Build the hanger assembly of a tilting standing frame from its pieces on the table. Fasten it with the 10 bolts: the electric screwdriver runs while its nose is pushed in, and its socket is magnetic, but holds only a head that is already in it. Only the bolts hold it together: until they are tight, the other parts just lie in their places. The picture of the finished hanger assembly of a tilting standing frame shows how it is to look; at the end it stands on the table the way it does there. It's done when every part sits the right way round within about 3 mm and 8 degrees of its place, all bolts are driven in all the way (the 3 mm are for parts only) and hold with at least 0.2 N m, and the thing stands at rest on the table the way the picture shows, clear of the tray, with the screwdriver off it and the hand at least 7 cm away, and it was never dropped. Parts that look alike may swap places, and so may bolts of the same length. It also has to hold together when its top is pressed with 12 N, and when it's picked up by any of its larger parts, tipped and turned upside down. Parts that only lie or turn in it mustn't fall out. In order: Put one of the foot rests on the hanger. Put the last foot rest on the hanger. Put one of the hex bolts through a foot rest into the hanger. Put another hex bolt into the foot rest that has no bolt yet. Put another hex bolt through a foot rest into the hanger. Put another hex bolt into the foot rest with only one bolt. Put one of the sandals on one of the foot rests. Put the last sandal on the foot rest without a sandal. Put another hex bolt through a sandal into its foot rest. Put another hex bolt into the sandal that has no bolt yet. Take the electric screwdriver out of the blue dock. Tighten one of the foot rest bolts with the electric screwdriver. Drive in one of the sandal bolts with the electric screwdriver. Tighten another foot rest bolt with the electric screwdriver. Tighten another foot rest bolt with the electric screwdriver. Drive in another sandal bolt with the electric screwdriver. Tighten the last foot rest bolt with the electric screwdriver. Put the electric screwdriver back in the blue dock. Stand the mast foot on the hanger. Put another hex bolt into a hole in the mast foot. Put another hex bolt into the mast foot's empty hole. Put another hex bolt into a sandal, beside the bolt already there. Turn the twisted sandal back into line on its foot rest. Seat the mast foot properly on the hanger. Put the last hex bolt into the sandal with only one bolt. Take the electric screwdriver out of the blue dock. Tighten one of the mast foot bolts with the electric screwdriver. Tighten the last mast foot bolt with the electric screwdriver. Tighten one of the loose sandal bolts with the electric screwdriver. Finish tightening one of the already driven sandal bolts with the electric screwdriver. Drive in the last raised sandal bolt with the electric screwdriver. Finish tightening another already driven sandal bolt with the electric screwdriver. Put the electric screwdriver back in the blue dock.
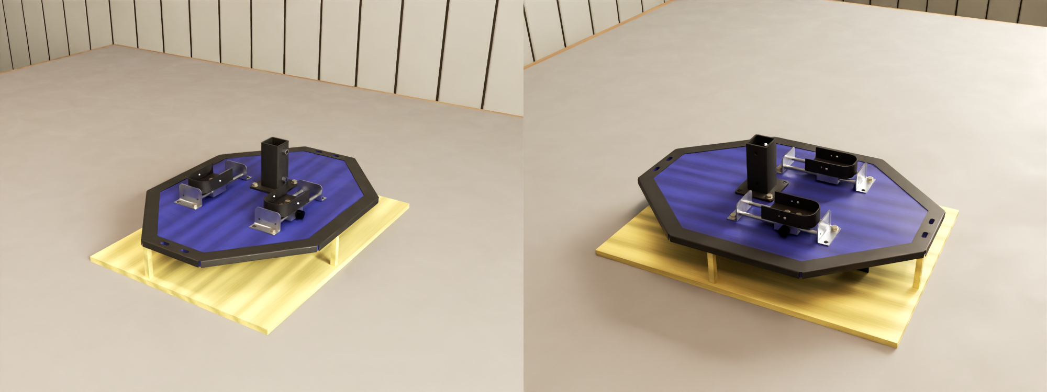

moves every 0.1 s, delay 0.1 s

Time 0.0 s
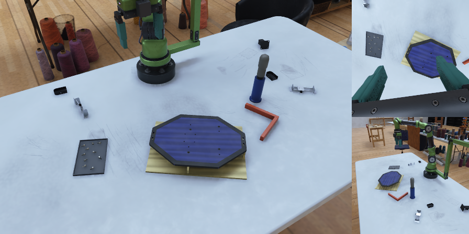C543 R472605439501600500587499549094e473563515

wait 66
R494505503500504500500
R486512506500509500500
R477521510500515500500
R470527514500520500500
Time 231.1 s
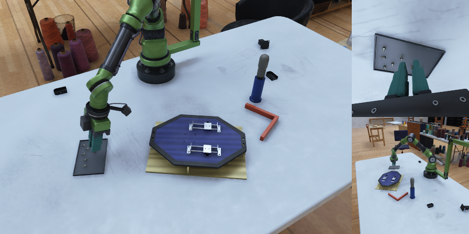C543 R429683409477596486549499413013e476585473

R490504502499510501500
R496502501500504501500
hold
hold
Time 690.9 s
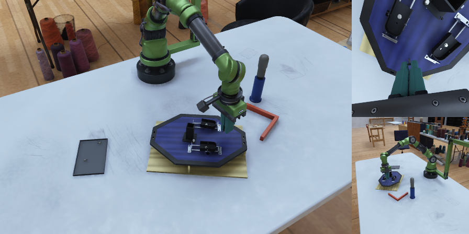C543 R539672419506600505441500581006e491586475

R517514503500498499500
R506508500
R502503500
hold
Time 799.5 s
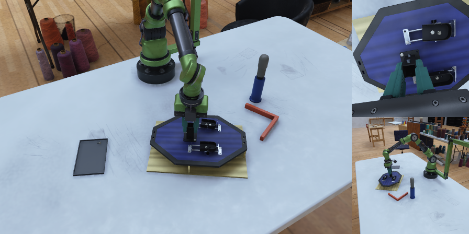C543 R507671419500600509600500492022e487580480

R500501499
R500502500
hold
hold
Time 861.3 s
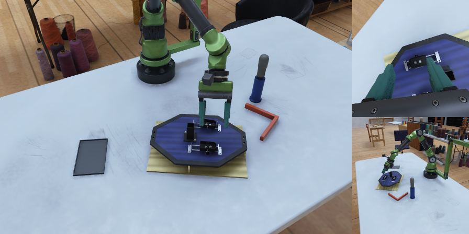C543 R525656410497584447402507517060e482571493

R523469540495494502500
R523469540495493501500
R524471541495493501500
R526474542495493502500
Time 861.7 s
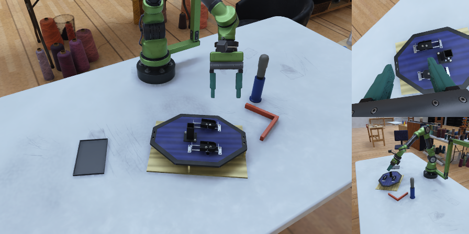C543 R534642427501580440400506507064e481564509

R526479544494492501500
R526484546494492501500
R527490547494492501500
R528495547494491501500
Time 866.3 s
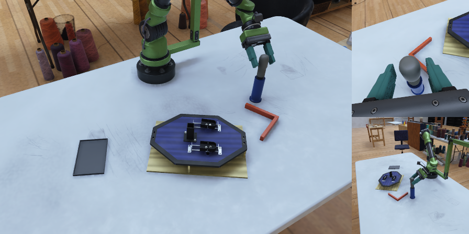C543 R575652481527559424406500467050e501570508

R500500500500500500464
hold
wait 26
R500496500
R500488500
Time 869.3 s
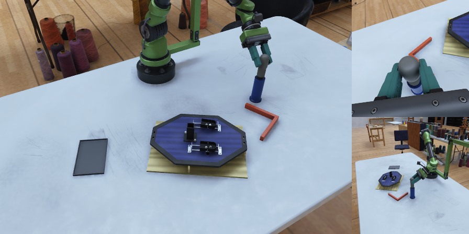C543 R575652481527559424406500467034e501569508

R500479500
R500474500
R500473500
R500472501
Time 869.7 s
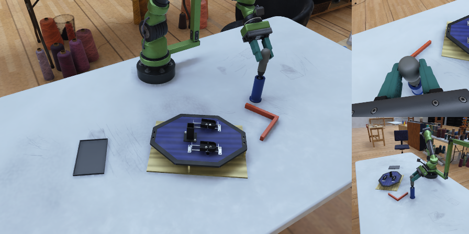C543 R575644481526559424406500467034e496567511

R500472500
R500472500
R500472500
R500472500499500499500
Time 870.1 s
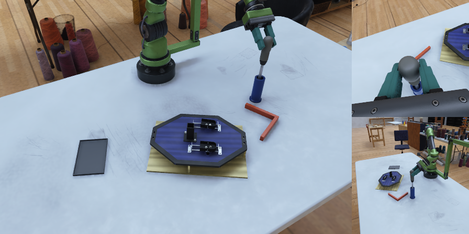C543 R575631481527559424406500467034e489564518

R502475505499501499500
R505484517500504500500
R507494529500507500500e521506487
R508501538499510500500
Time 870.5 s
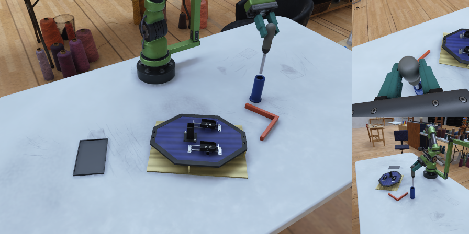C543 R576623484525559423405500469034e488563520

R509504539500510500500
R508504532500507500500
R505503519500505500500
R502501509
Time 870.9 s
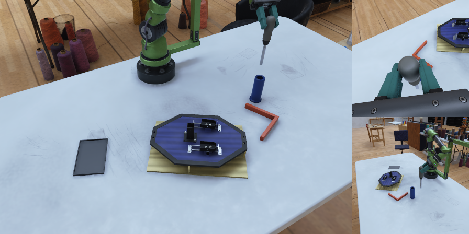C543 R579624500515559421402500482034e502568517

hold
hold
hold
hold
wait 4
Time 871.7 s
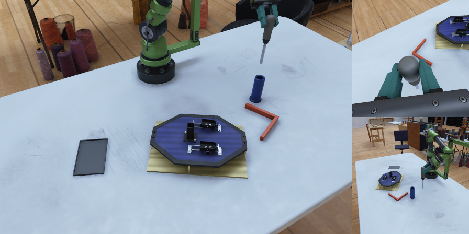C543 R579624502513559420401500484034e504569517

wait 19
R497499497500501500500
R490498490500503500500
R482497481500506499500
R473497472499509499500
R467496465499511500500
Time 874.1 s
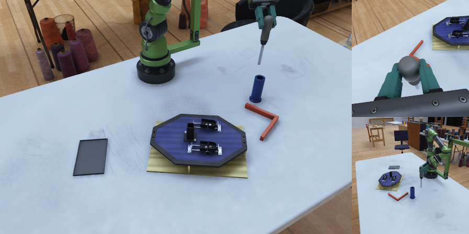C543 R575624497510559420401501489034e500567517

R463494462500512500500
R461493462500512500500
R460494463499512500500
R459496462499513500500
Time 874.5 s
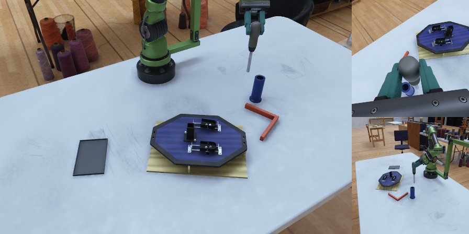C543 R560622482496559419400501505034e489563520

R460497462500513499500
R461498462500513500500
R461501462499512500500
R461504462499512500500
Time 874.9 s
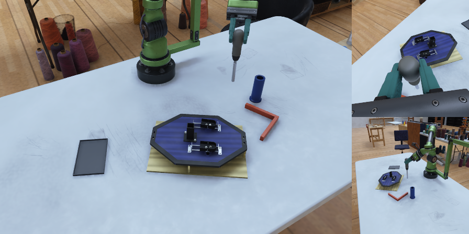C543 R543621465481559421403502524034e482562525

R462505462499513500500
R462507462499512500500
R462510464499512500500
R461511465500512500500
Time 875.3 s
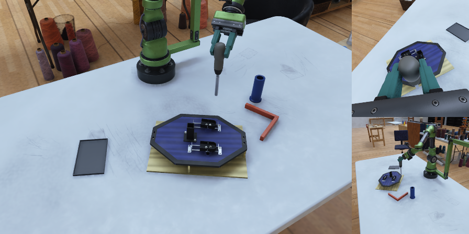C543 R524624446466558426410503543034e481562523

R461511464500512500500
R463510464499512500500
R466511467499511500500
R471512473499509500500
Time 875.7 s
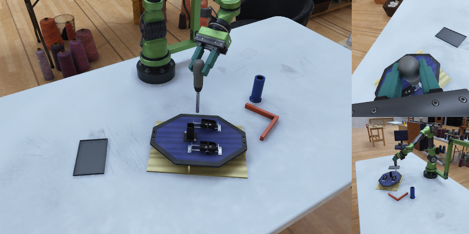C543 R510628433454558432418503557034e481563517

R482513482499506500500
R492512491500503500500
R497507497500501500500e498502492
hold
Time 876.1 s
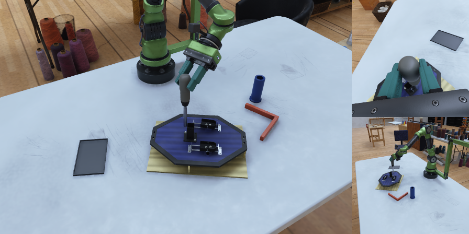C543 R501634424448557437424503565034e482565509

hold
hold
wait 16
R501500500
R502502499
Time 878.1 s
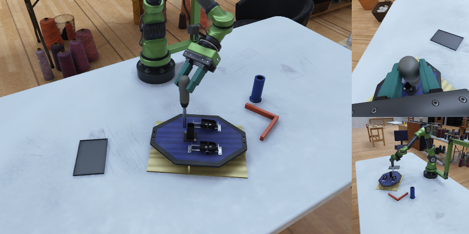C543 R501634424448557437424503565034e482565509

R502504498
R501505499
R501504500
R500504500
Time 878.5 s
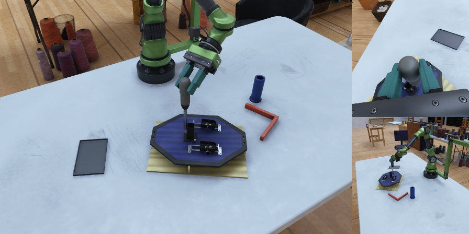C543 R501636424448557437424503565034e482565507

R500504499
R501504499
R501504500
R501502501
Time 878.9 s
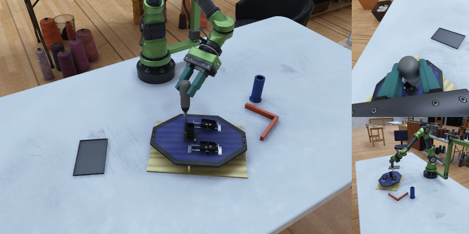C543 R502638423448557437424503565034e483566506

R501501501
R500501501
hold
R499501500
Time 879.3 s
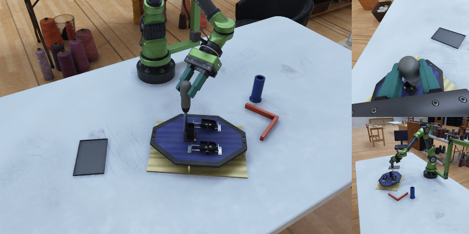C543 R502639424448557436424503565034e483566505

R499501499
R500501498
hold
R502501500
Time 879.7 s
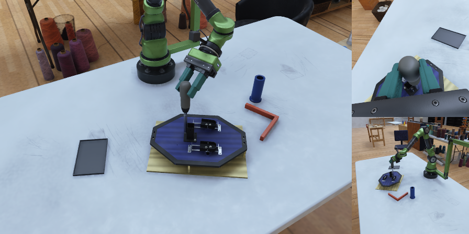C543 R502639423448557437424503565034e483566505

hold
R502502501
R502502501
R501501502
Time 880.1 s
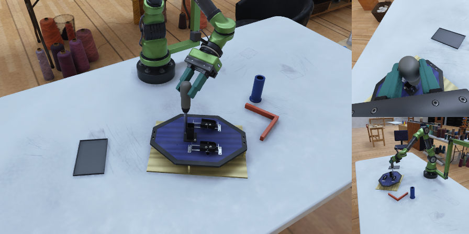C543 R502639423447556436424503565034e483566505

hold
R500502500
R500502498
hold
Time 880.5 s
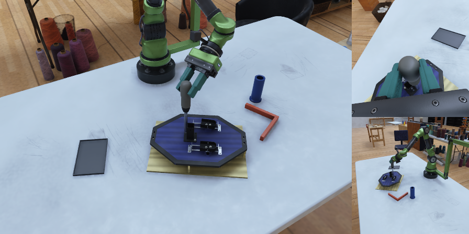C543 R502639424447556436424503565034e483566505

hold
R500502500
hold
hold
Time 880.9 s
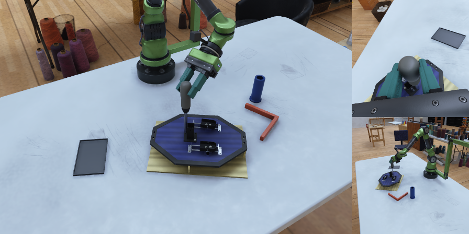C543 R502639423447557436424503565034e483566505

hold
hold
hold
hold
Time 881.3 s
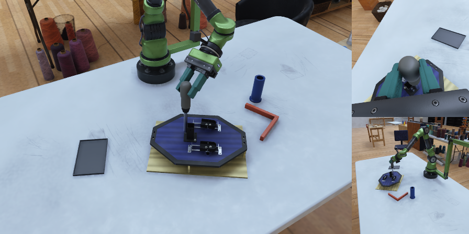C543 R502639423447557436424503565034e483566505

R501503500
R500504500
R500505500
hold
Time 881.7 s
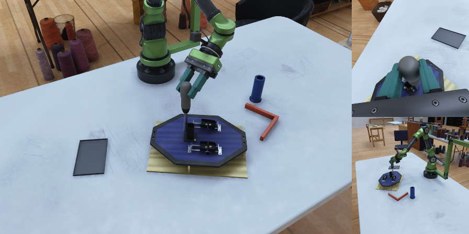C543 R502639423448556436424503565034e484566505

hold
hold
hold
R500500499
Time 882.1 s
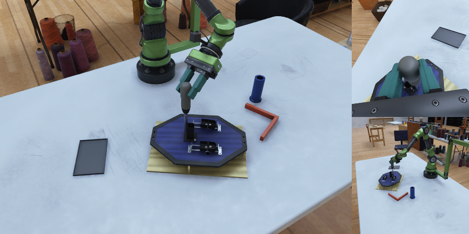C543 R502640423448557437424503565034e484566505

R500499499
hold
hold
R500500500
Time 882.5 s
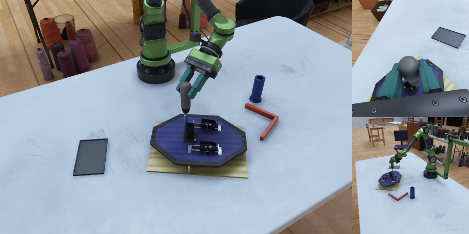C543 R502639423448557437424503565034e483566505

hold
hold
hold
hold
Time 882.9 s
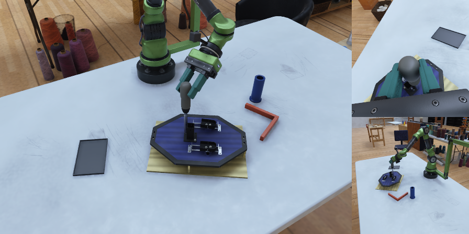C543 R502639423448557437424503565034e483566505

R500501500
R500503500
R501504500
hold
